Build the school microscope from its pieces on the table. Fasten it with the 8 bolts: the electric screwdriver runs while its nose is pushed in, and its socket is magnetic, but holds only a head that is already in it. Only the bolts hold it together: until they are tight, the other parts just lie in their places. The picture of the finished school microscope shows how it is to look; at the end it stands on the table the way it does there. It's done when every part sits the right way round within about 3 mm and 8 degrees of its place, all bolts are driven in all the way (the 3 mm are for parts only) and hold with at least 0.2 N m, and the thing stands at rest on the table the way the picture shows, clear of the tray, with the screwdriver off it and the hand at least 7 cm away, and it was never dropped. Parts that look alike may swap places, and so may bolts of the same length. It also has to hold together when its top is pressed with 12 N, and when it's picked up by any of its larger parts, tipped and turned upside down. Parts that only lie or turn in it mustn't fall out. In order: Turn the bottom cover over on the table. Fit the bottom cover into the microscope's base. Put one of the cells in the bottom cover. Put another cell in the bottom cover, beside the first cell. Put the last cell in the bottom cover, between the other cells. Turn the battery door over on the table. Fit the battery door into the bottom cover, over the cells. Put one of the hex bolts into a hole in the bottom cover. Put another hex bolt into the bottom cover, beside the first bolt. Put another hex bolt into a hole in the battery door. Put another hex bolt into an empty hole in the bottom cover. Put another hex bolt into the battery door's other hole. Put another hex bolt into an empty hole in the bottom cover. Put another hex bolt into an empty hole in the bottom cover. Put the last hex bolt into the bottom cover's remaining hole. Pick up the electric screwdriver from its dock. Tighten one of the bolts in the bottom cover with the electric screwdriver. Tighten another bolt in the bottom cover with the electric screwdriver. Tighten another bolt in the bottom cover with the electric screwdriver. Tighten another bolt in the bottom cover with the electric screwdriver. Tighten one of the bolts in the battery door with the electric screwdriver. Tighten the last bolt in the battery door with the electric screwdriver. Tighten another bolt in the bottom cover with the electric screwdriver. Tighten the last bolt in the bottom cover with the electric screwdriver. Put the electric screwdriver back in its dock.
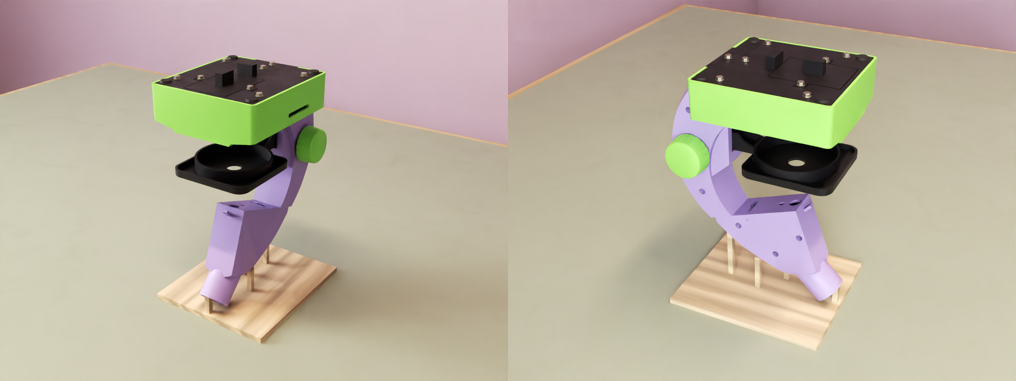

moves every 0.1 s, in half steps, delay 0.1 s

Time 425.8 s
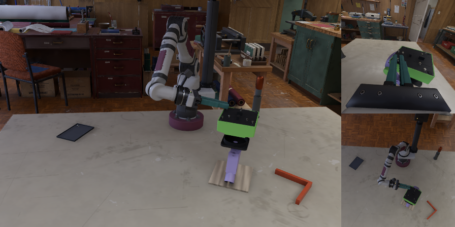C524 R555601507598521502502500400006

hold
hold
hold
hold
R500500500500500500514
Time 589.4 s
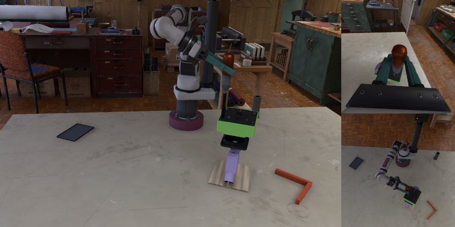C524 R552566488587548489488499401035

hold
hold
hold
R500508500
hold
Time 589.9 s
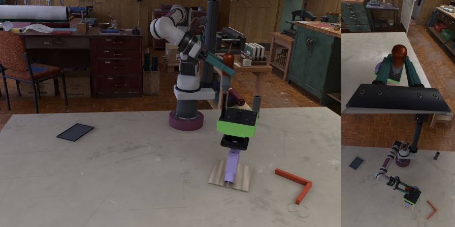C524 R552566488587548489488499401035

hold
hold
R501508497
hold
hold
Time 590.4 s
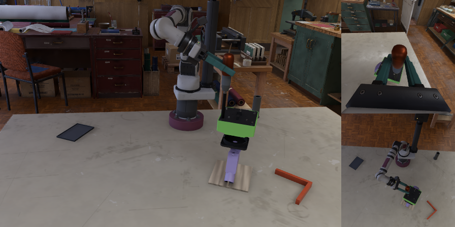C524 R552566488587547489488499401035

hold
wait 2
R502482499
R499434498
R500420500
R500450500
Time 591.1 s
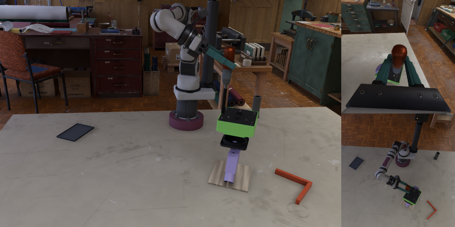C524 R552558487587548489488499401035

hold
hold
hold
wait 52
R501498502
R505502511
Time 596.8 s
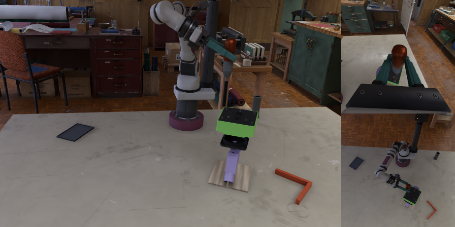C524 R552555487587548489488499401035

R512506521
R520510539
R527514556
R530516563
R529516561
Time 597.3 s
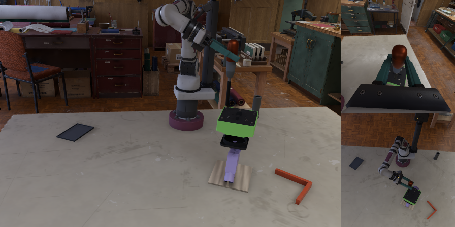C524 R557557496587547488487498401035

R524514549
R515510533
R507504516
hold
hold
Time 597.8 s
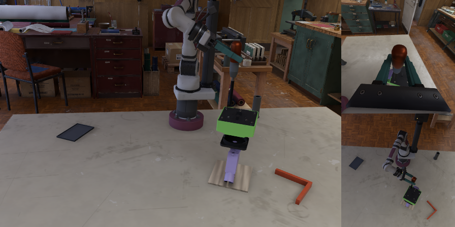C524 R561560505587547489488499401035

hold
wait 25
R496502502
R495506502
R493506503
R491508504
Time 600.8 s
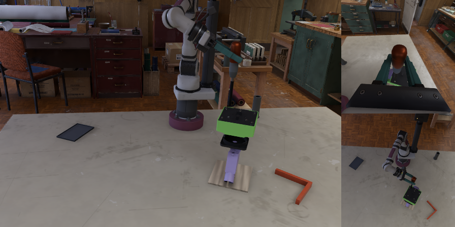C524 R561561506587547489488499401035

R491508504
R493508503
R495508502
R496510502
R498510501
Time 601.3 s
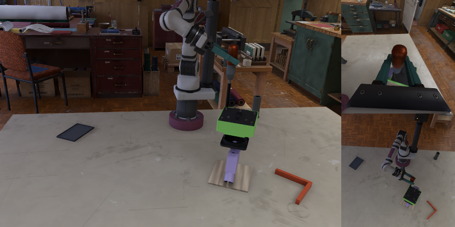C524 R559563506587547489488499401035

R500510500
R500512500
R500512500
R500512500
hold
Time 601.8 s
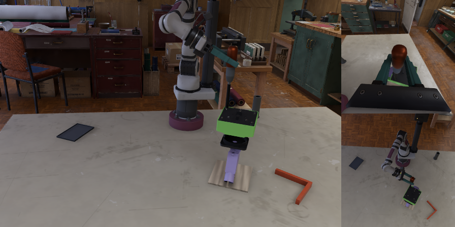C524 R559564506588547488488498401035

hold
hold
hold
hold
R500512500
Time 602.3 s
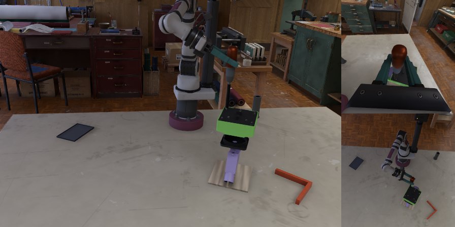C524 R559564506588546488488498401035

hold
hold
hold
hold
R503512501
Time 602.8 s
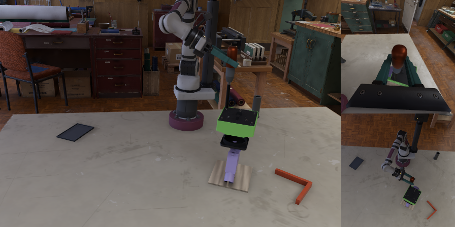C524 R558565506587547488488498401035

hold
hold
R502512499
hold
R500514500
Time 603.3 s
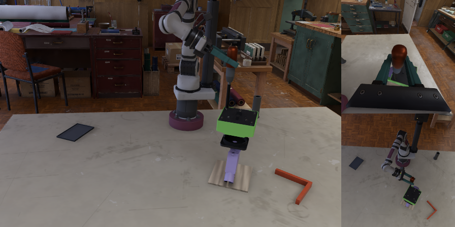C524 R558565506588546488488498401035

hold
hold
hold
hold
R503514501
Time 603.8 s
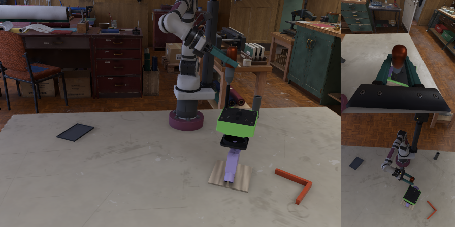C524 R558565506587548488488498401035

R500500500
hold
hold
R502504499
hold
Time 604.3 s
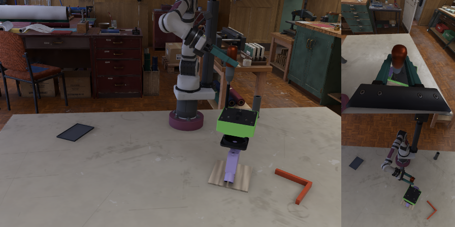C524 R558564506587547489488499401035

hold
hold
R500494500
R500452500
R503418501
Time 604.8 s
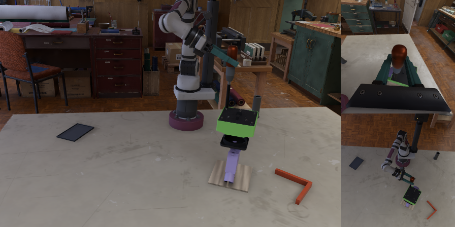C524 R558564506588547489488499401035

R503434501
hold
R500496500
hold
hold
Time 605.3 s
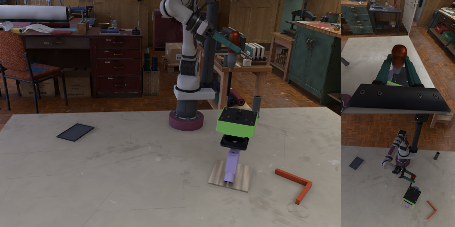C524 R559552506587548489488499401035

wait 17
R502504499
R503512497
R505522496
R508528494
R509528496
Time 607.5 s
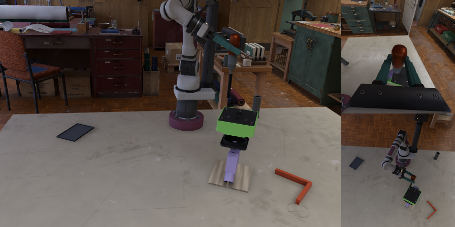C524 R559555506587547489488499401035

R507524497
R504514498
hold
hold
hold
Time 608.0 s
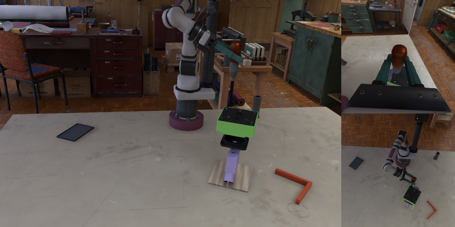C524 R561560505587548489488499401035

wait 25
R498500501
R495504502
R492508501
R492508501
R493508503
R493508503
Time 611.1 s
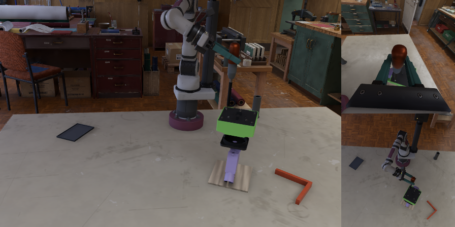C524 R559562506587547489488499401035

R495508502
R496510502
R500510500
R500510500
R500510500
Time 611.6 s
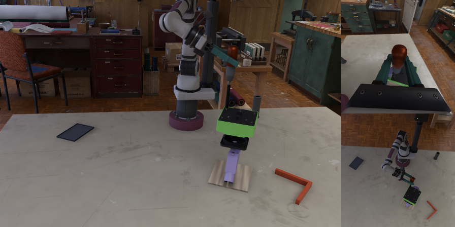C524 R559564506587547489488499401035

R500510500
R500510500
hold
hold
hold
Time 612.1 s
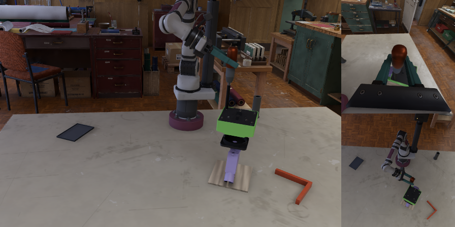C524 R558565506587547489488498401035

hold
R500506500
hold
hold
R500506500
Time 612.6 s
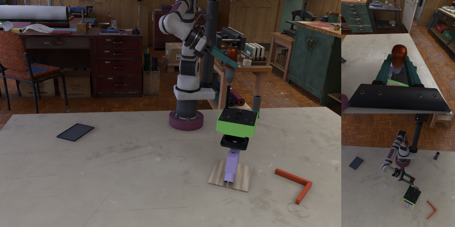C524 R558565506587547489488498401035

hold
hold
hold
R500506500
hold
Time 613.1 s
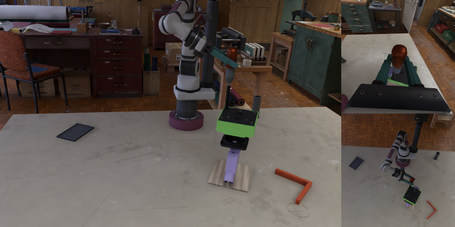C524 R558565506587547489488499401035

R502506499
hold
R500506500
R500506500
hold
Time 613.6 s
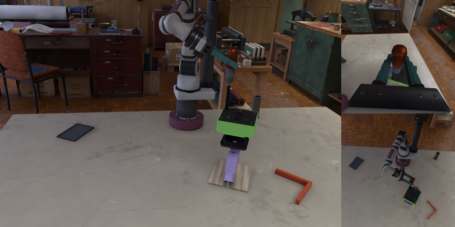C524 R558565506587547489488499401035

hold
hold
R500506500
hold
hold
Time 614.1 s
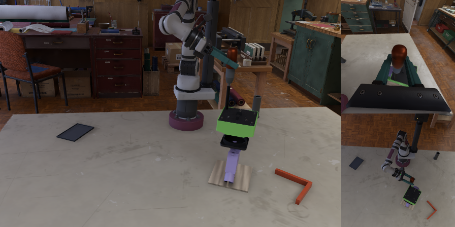C524 R558566506587547489488499401035

hold
R500506500
hold
R501508502
hold
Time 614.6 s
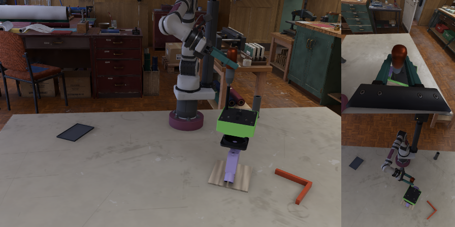C524 R558566506587547489488499401035

hold
hold
hold
R502506499
hold
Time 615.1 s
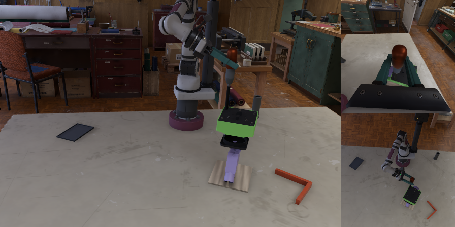C524 R558566506587547489488498401035

hold
R500506500
hold
hold
hold
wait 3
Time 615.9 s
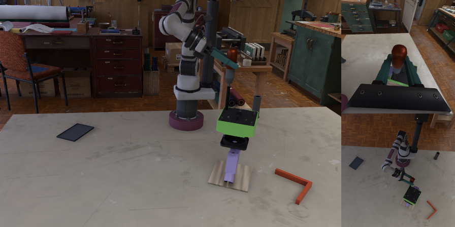C524 R558566506587547489488499401035

R500476500
R501430502
R503420501
R503454501
hold
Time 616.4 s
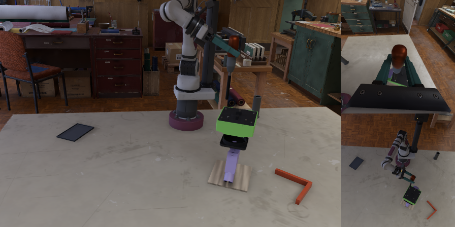C524 R559555506587548489488499401035

R500498500
hold
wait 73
R506500504500498500500
R517502508500494500500
R535506515500488500500
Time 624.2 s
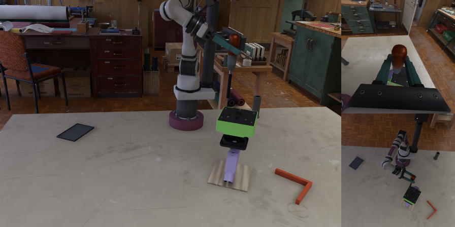C524 R559554506587548489488499401035

R554512524500482500500
R573516536500474500500
R586518547500468500500
R590518556500466500500
R590518561500466500500
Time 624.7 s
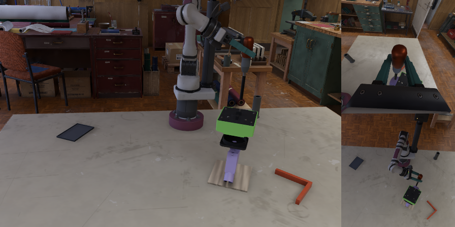C524 R574558514588548505506499400035

R587520564502466499500
R583520568502464499500
R579520575500464500500
R575520581500464500500
R568520584499466498500
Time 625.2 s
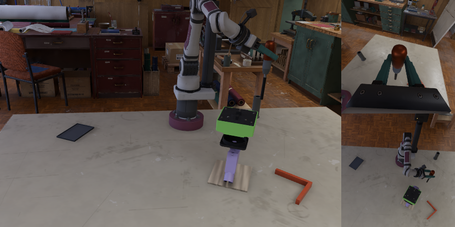C524 R596563532582548531536499407035

R562520586501464497500
R557520591502464499500
R556520593500464500500
R551520596500464500500
R545520598500464500500
